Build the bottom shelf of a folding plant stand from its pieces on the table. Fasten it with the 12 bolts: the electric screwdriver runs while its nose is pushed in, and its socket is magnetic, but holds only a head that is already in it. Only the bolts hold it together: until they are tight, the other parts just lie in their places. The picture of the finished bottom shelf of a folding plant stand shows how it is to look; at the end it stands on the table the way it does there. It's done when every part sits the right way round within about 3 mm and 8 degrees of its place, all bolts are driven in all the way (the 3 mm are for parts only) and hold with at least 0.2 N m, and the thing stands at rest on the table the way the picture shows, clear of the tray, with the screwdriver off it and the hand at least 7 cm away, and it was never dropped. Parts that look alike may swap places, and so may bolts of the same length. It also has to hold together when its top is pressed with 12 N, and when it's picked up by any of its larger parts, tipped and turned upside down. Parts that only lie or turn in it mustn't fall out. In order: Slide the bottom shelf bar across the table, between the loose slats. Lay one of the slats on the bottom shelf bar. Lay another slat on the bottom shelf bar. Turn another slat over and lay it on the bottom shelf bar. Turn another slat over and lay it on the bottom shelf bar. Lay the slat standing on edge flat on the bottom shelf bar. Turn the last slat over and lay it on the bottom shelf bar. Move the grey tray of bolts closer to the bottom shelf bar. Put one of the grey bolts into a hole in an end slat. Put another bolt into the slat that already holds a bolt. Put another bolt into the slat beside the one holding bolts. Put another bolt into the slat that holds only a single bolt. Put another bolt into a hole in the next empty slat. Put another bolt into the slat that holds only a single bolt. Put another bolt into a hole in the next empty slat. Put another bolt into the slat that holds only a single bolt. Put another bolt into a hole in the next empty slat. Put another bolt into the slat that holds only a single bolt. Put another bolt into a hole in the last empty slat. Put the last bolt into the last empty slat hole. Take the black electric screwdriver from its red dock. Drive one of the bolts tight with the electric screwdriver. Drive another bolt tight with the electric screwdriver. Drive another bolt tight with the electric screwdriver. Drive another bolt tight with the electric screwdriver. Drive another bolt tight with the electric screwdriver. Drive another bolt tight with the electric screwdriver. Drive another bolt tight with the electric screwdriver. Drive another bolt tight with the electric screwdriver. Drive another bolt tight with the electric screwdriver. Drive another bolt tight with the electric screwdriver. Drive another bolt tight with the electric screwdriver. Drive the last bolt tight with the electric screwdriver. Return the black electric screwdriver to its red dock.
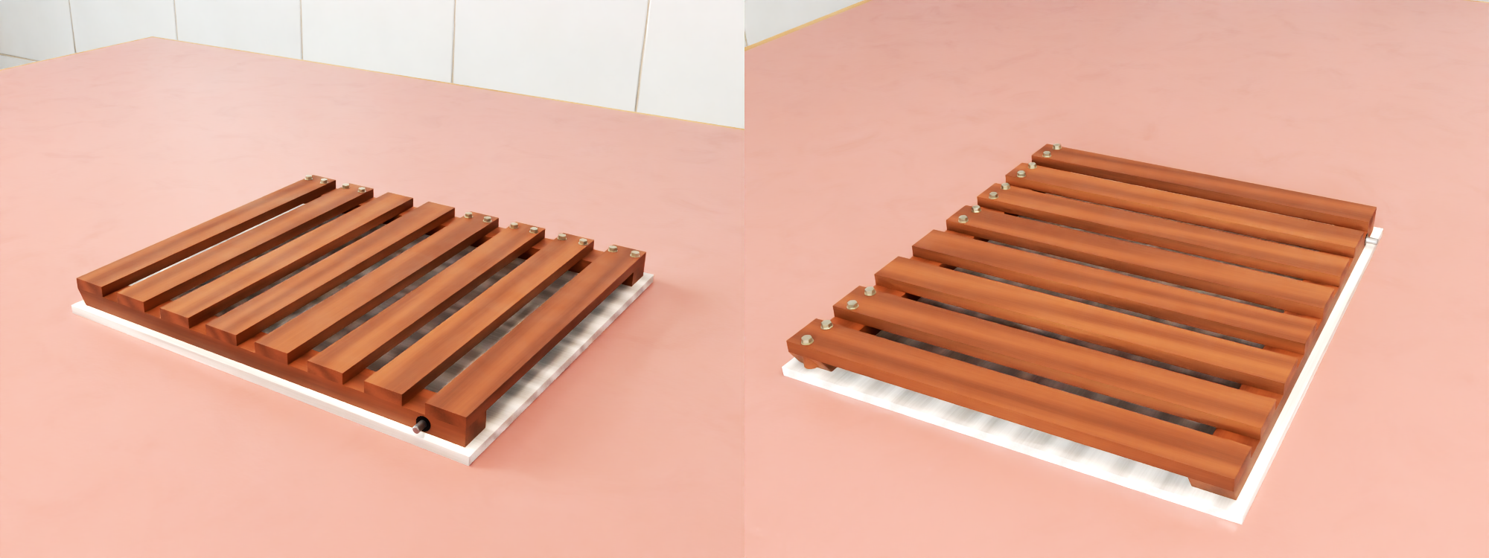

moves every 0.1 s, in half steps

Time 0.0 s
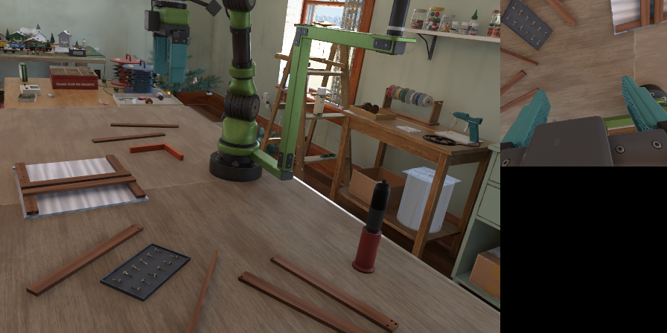C521 R459532459500600500452500587094e490487529

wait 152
R499502501500500500460
R485516508500500500460
R471532516500500500460
R455550525500498500500
R443564530500498500460
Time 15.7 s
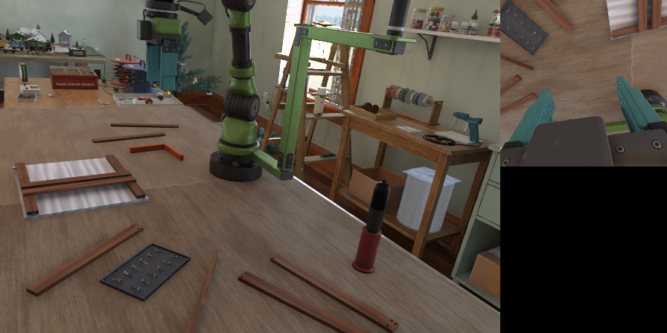C521 R453538462500600500451500587074e490486530

R437572535500498500462
R434574538
R433574539
R433574539500498500500
R432572538
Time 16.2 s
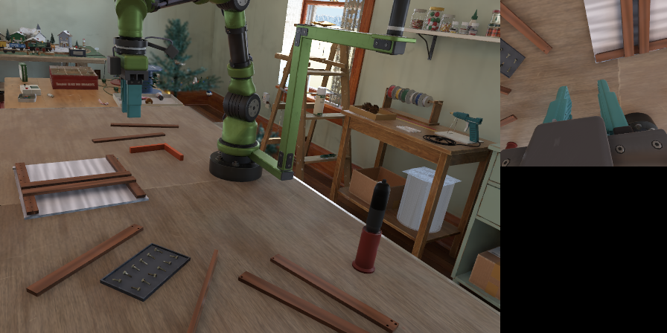C521 R435558472501600500450500586036e485487530

R432572538500498500500
R431570541
R431568541500498503500
R434568541
R434568544500498500500
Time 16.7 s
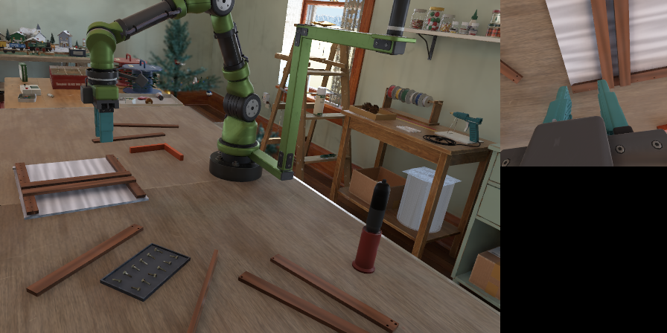C521 R417578482500600500448500586036e475491525

R433568542500498500500
R433566539
R440562538499498501500
R449556533
R465548521
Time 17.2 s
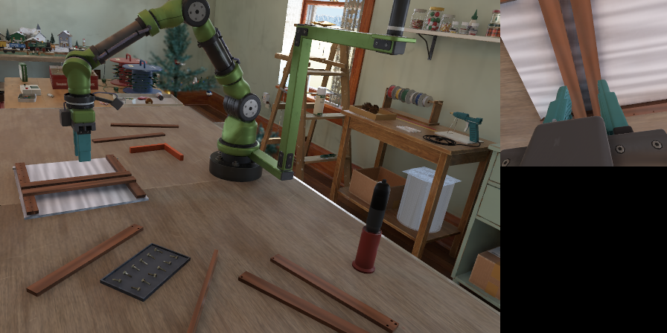C521 R400595493501600500447501585036e460499522

R480538510
R491522505
hold
hold
hold
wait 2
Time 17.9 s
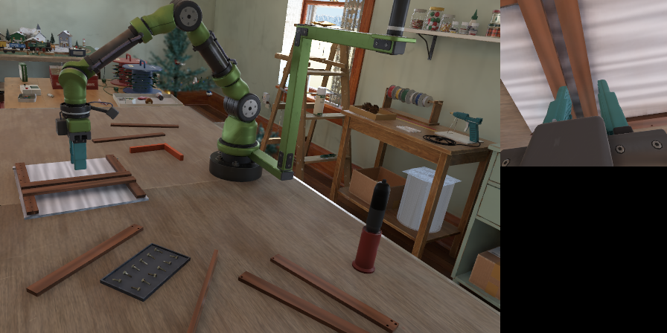C521 R397601494500600500447501585036e457502521

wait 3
R500504500500498500494
R501514499
R501524499503500500500
R501532499503500500504
R499534499
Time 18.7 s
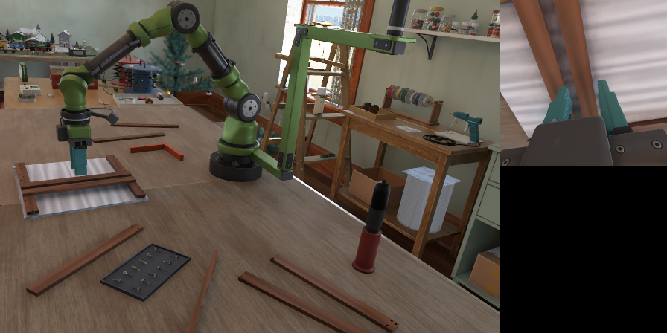C521 R397605494500600501446499584036e456504520

R500528500
R500522500
R500514500
R500508500499500501470
hold
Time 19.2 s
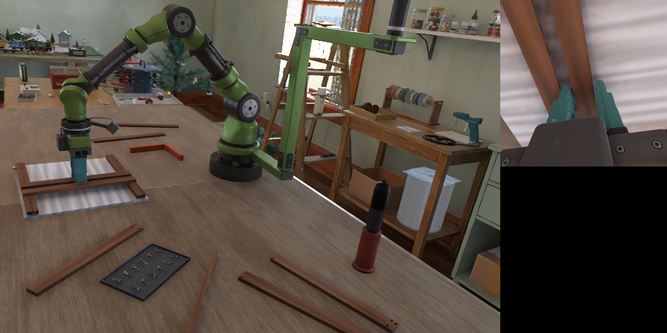C521 R397611494500600500446500584030e454506519

hold
R500500500
hold
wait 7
R504500502
R513500505
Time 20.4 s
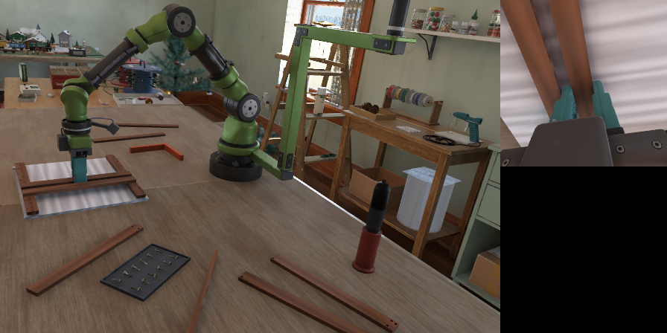C521 R397611494500600500446500584025e454505519

R521500508
R525500510
R528500510501500499500
R529500511
R533500513
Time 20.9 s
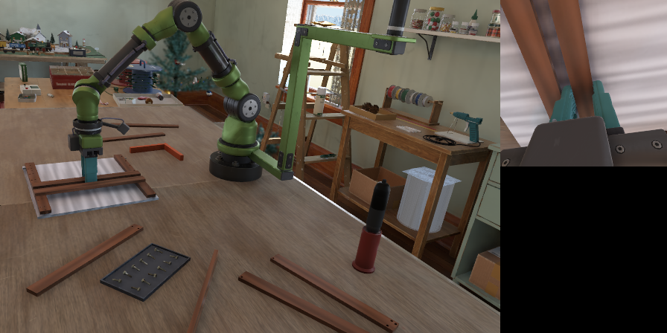C521 R404611496499600500446500584025e458502521

R536500513
R538500515
R539500516
R539500516
R540500515
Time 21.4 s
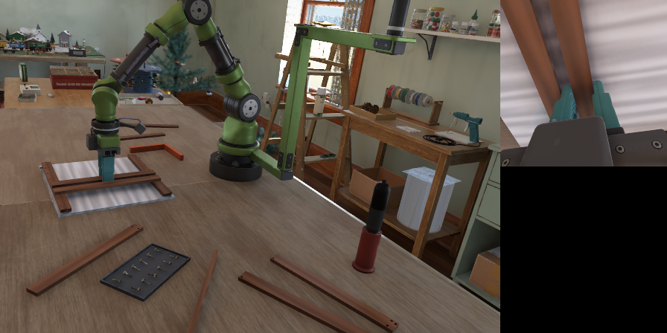C521 R414611500499600500446500584025e463497523

R540500515
R538500515
R535500514
R533500513
R532500511
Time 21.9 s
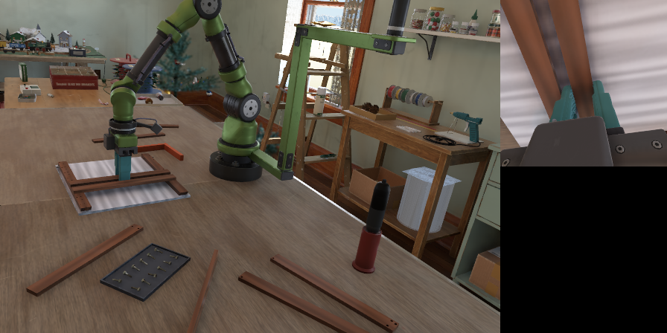C521 R423611504499600500446499584025e469493526

R529500511
R526500511
R524500508
R518500505
R508500503
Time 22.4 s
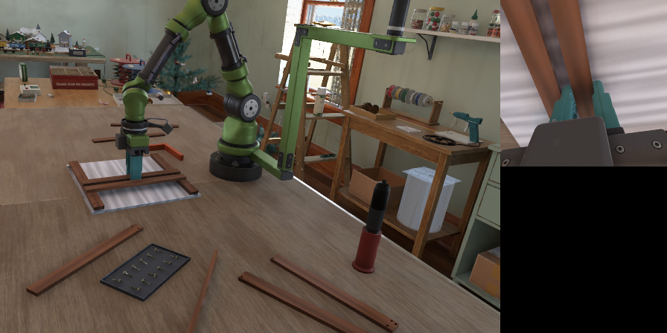C521 R430611506499600500446499584025e472491528

hold
hold
hold
Re494500508
hold
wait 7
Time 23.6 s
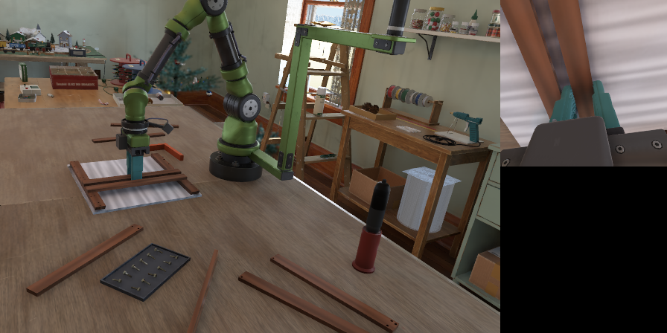C521 R430611507499600500446499584025e472491529

hold
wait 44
R500500500500500500514
R500500500500500500505
hold
hold
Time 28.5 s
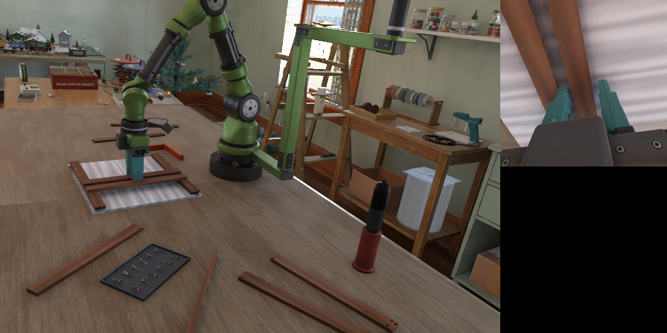C521 R430611507500600501446499584039e471491529

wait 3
R500500500
hold
hold
R500494500
R500474497
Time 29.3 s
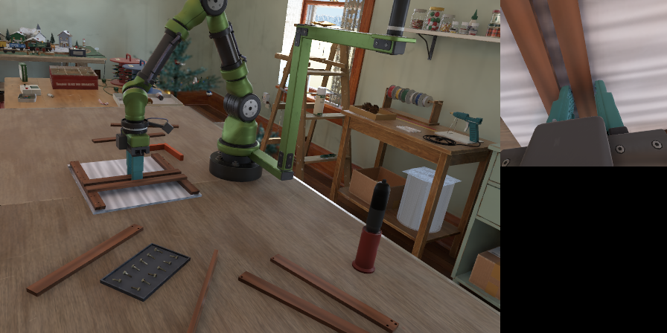C521 R430610507500600500446500584030e472491529

R499456487500498500510
R499458455500490500500
R501470421500480500500
R502484404500476500500
R504492397500476500500
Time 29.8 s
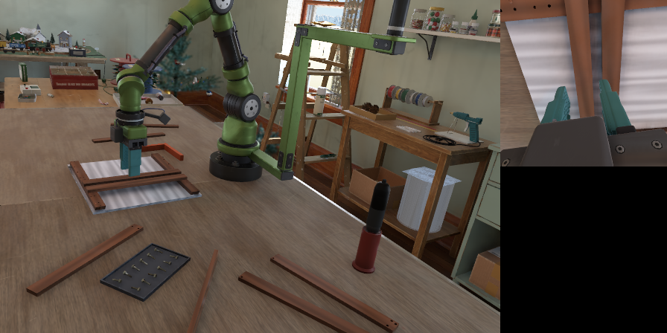C521 R430601492500600500436499577040e475491527

R509496394500476500500
R515498395500476500500
R521498398500476500500
R526496401500474500500
R532496401500474500500
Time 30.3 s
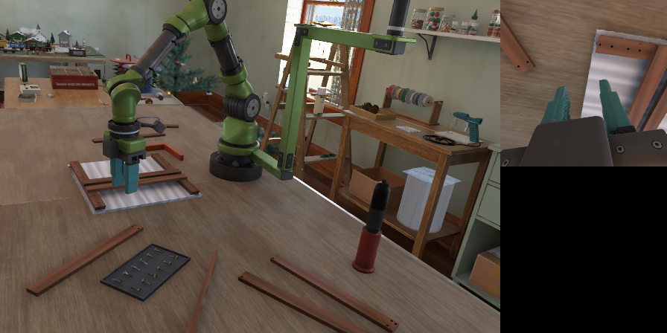C521 R435600464500600501420499560040e472497514

R533498402499476499500
R530500414499478499500
R526506428499482501500
R518516451499488501500
R510520472
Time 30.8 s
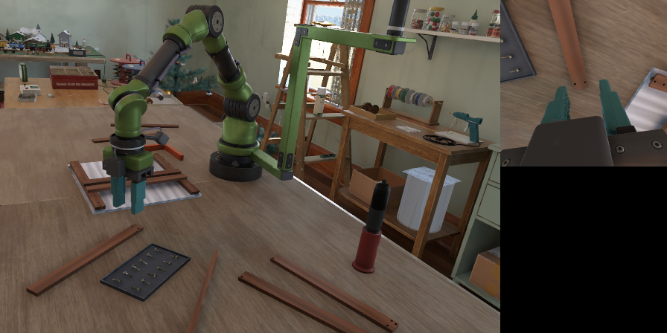C521 R443601444500600501411499545040e472504503

R503514489500498500500
R502504496
hold
hold
hold
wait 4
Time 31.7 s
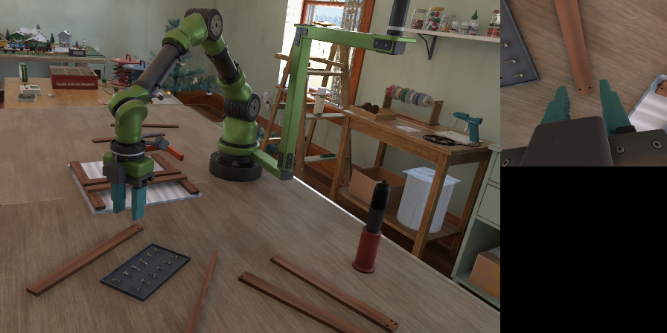C521 R444603441500600501410499544040e472506501

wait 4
R497502497
R497504494
R496508493497500500500
R496510490
R496516490
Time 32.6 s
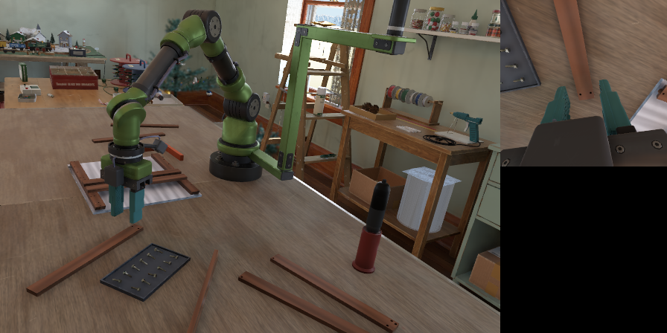C521 R443605440500600500410500544040e471507500

R498524491
R497528494
R499530496
R499530499
R500526500
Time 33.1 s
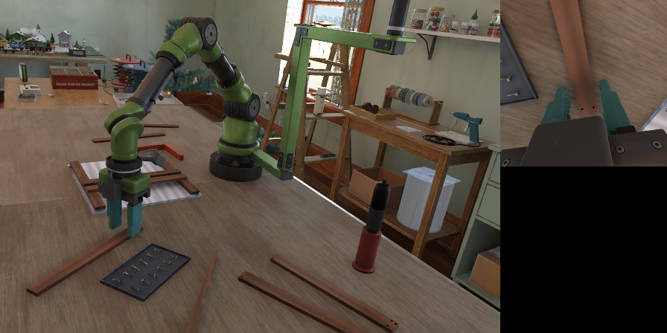C521 R443612438500600500410500544040e469511497

R501518501
R500512500500500500460
hold
hold
hold
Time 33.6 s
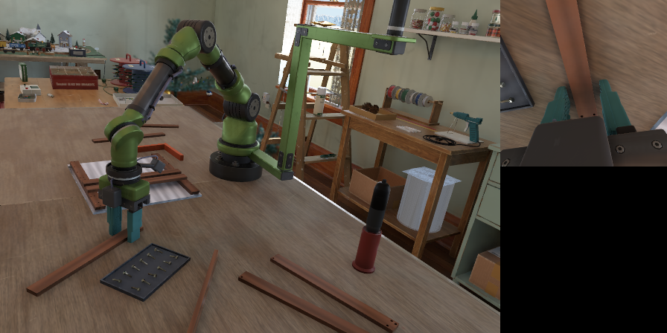C521 R443615438500600500410500544040e468512496

hold
hold
hold
hold
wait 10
R500494500
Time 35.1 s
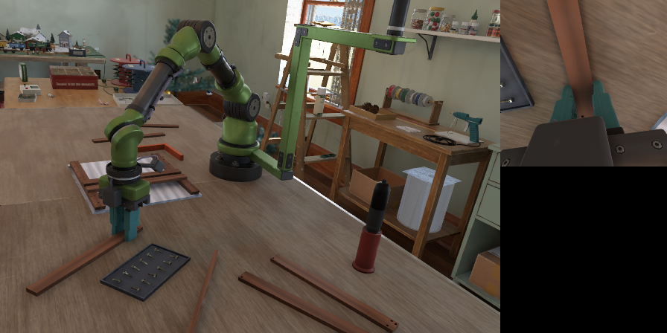C521 R443615438500600500410500544025e468512496

R500474500500498500500
R497454506499492501500
R486444523500474500500
R475450541500454500500
R471468551500442500500
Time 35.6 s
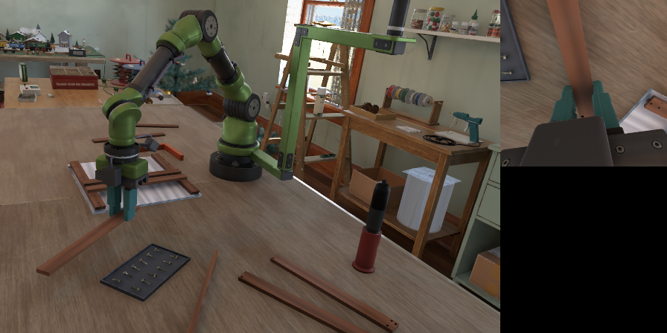C521 R440604443500600499403500526025e468506503

R469484555500438500500
R466494555501436499500
R466496555501436499500
R468498556500436500500
R469498555500436500500
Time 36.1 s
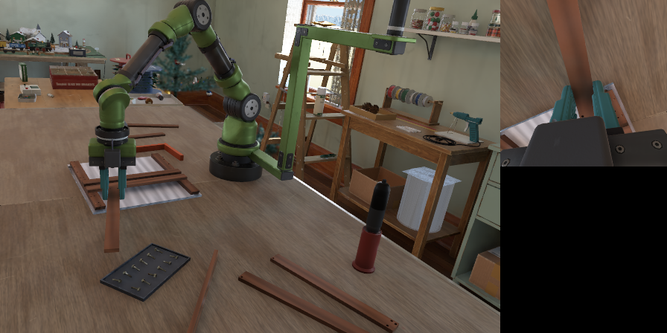C521 R431602458501600499406500467025e463501515

R469500555500436500500
R468498556500436500500
R469498555500436500500
R469498555500436500500
R470496557500438500500
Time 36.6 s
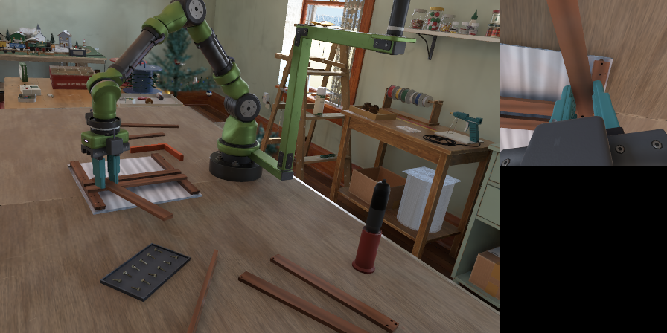C521 R422601473501600499442500419025e458499525

R469496558500438500500
R469498558503436500500
R470498557501436499500
R472498558500436500500
R472500558500436500500
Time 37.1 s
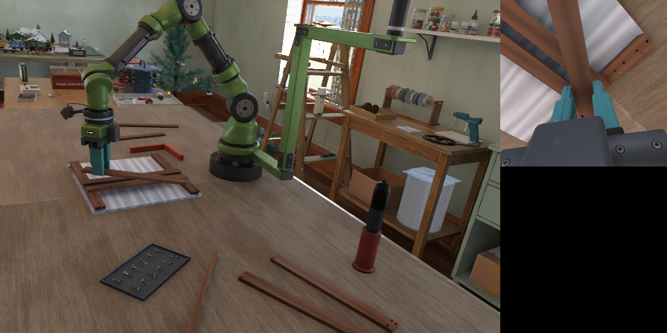C521 R413601489501600500497500400025e455498536

R472500555500436500500
R473504554500438500500
R476514548501446499500e469520558
R481524539501456499500e446546589
R485530525499472501500e451546574
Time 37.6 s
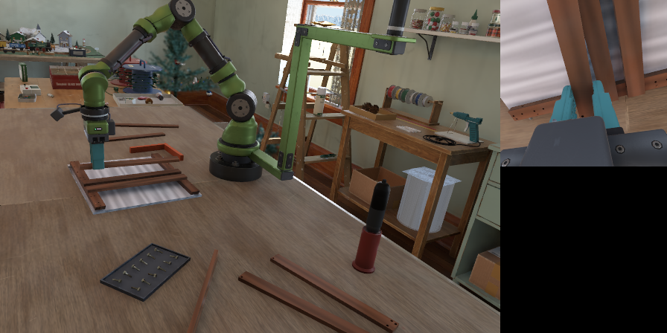C521 R406603502501600501548501413025e447503551

R492534510499488501500
R499524501
hold
R501500501500500500500
hold
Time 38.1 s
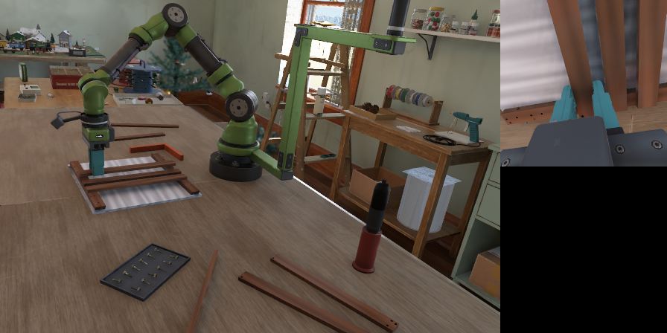C521 R405608503500600501553500415025e444507555

R500500500
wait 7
R500502500
R500504500
R501506499
R501508499
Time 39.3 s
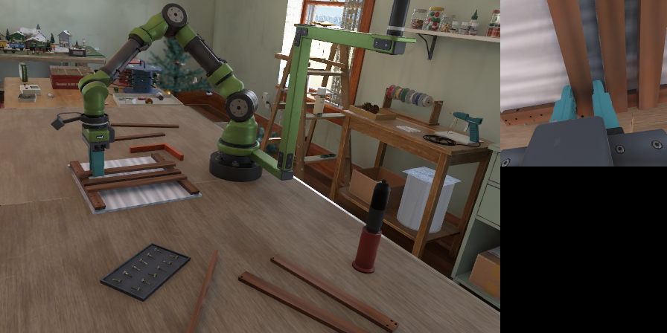C521 R406609503501600501553500415025e443508554

R500508500
R500506500
R499504499
R499504499
R500504500
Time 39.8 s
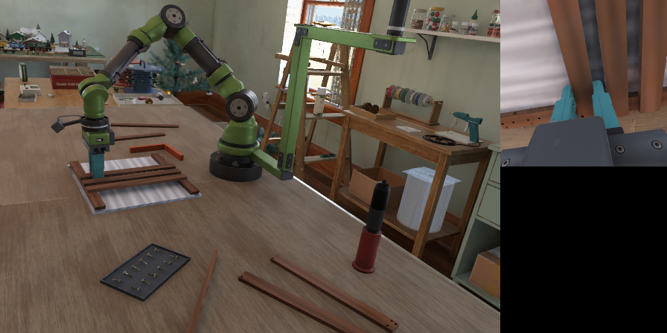C521 R405611503501600501553500415025e443508554

R500504500
hold
hold
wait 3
Re506492483
hold
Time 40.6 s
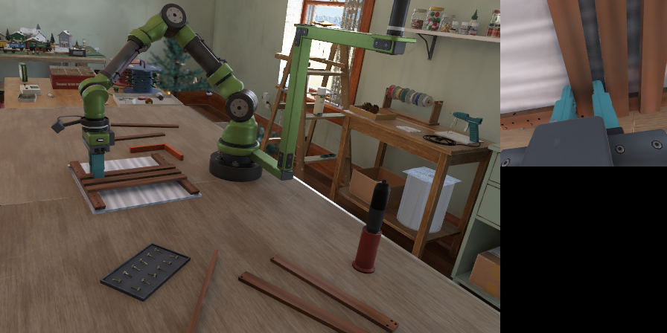C521 R406611503500600501553500415025e443508553

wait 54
R500504500500500500515
R500504500500500500505
hold
hold
hold
R500500500
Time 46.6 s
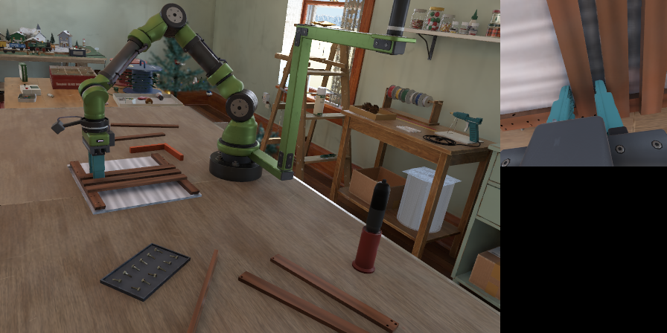C521 R405611503501600501553500415030e443507552

hold
hold
R500488500
R500468500e511490512
R499454517500512500500e519484526
R496454549500536500500
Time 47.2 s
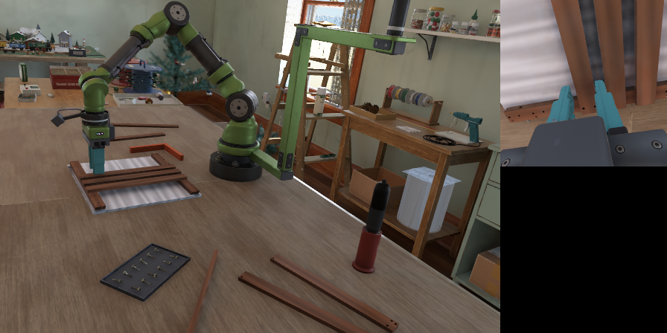C521 R405605504500600501551500414030e446505555

R495466575500556500510
R494484592500568500500
R492496599500572500500
R492500602500574500500
R492498602501574499500e531480504
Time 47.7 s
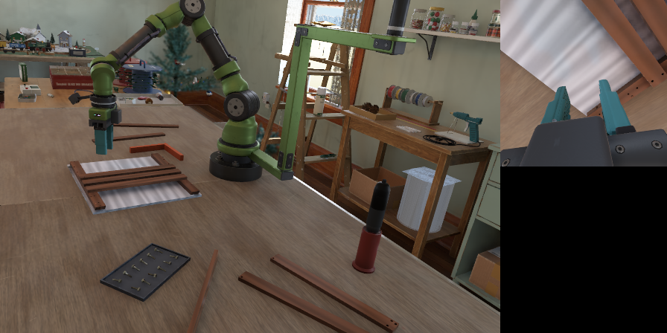C521 R403601529500600500491500400040e456498564

R495498602501574499500e530478489
R498498602500576500500e526482487
R502498603500576500500e522486491
R505498601500574500500e516490494
R509498600501574501500
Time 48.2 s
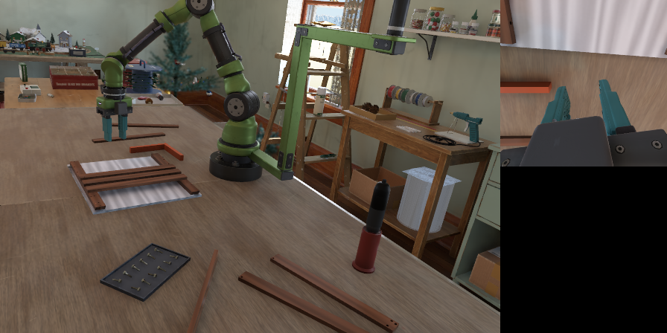C521 R402600556501600499428500431040e463494562

R515500600501576501500e510496502
R521500603500576500500
R523498600501574499500e501500504
R526498600501574499500
R528498596500574500500e497504508
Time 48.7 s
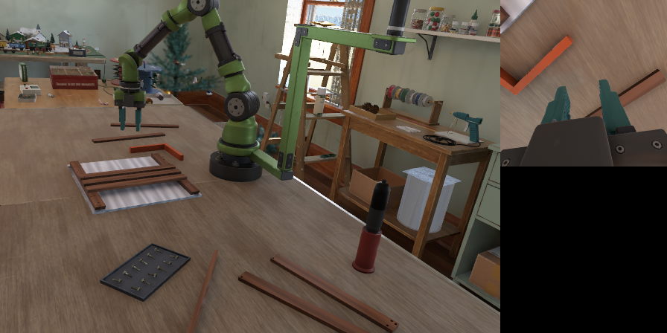C521 R407600584500600499400500496040e464494564

R532500598500574500500e493506507
R532500595501574499500
R535498595501574499500e489510515
R535500589500570500500
R530504581501560501500e482516516
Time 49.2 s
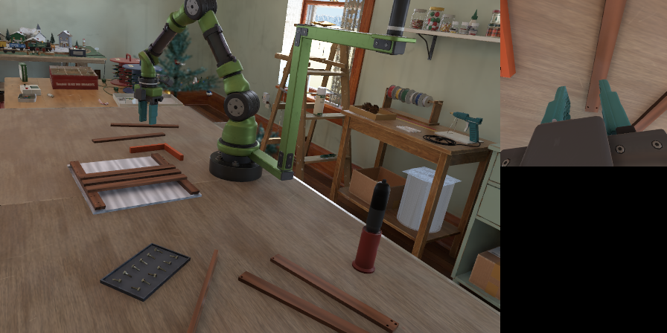C521 R416600610500600499421501561040e462496568

R524510565503548500500
R515518540501532499500e474518507
R509520522500516500500
R502510509500504500500
hold
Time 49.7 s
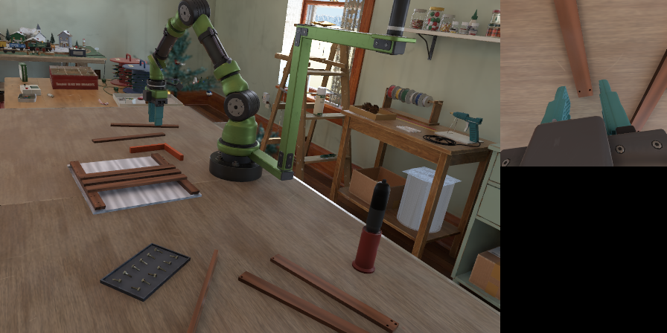C521 R420603620500600500440500580040e457500570

R500500500
hold
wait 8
R497504497
R495518491
R492530488
